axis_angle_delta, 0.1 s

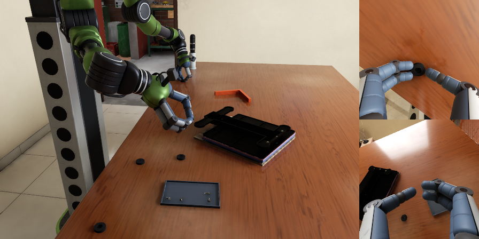R 441 -411 190, 75 -2 -66, -17 -97 -15, 10, tips 0 -14 130, 12 13 131, -12 13 131. L 252 485 2, -3 3 -100, 70 -71 -4, 22, tips 0 20 129, 12 -19 130, -12 -18 131. Base. Camera 546 -1067 511, -18 89 -42, 98 19 -2

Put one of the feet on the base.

right rotation: 0.96 0.23 0.16 0.1; gripper: 0.9; thumb: 0.0 0.1 0.0; index: 0.0 0.0 0.0; middle: 0.0 -0.1 0.0
left position: 0.0 0.0 0.1; gripper: 1.3; thumb: 0.0 -0.5 0.0; index: 0.0 0.5 0.0; middle: 0.0 0.5 0.0
base: 0.0 0.0 0.0
